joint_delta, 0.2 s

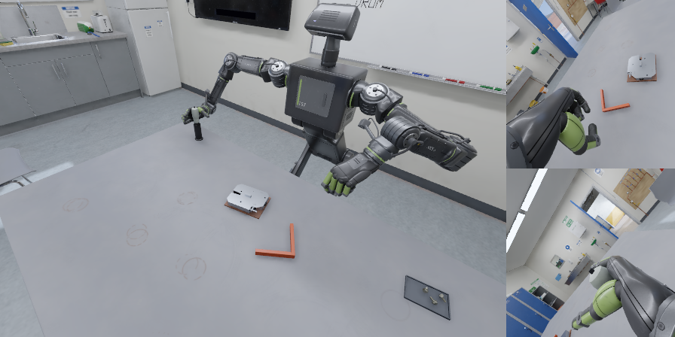R joints 54 93 -117 78 62 80 113, 343 -519 168, 50 86 10, 85 -51 10, 96, tips 15 -12 123, 21 103 125, 4 107 125, -13 107 122, -28 104 102. L joints 55 69 -36 110 86 -77 0, 460 302 244, -1 -1 -100, -82 57 0, 12, tips 17 -28 107, 17 -67 108, 6 -43 74, -10 -40 66, -21 -39 59. Torso joints 382. Base. Camera 993 422 714, -60 -50 -63, -65 76 2

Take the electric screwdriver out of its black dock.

R501500504511500490494500t500500500i500502499m500499500l500500500 Lt500500500i501500500m500500500r500500500l500500500 B500500500
